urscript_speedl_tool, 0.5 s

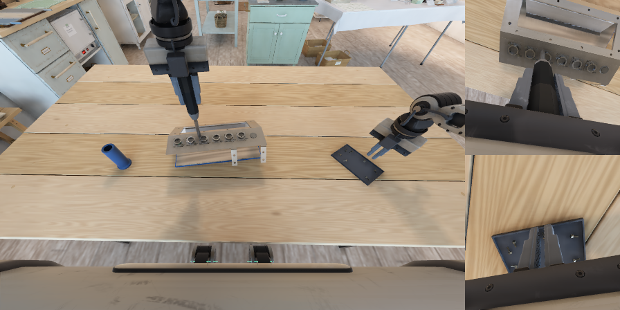R 498 454 321, 5 100 3, 55 0 -83, 7. L -105 238 337, 0 100 0, 99 0 13, 28. Base. Head 0 55. Camera 492, 0 82 57, 100 0 0

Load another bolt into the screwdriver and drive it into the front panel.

speedl(in_tool([-0.014, -0.002, 0.015, 0.00, 0.44, 0.02]), a=5) # right
rq_move(235) # right
speedl(in_tool([0.000, 0.000, 0.003, 0.00, 0.00, 0.00]), a=5) # left
rq_move(254) # left
set_base([0.000, 0.000, 0.000])
set_head([0.00, 0.00])
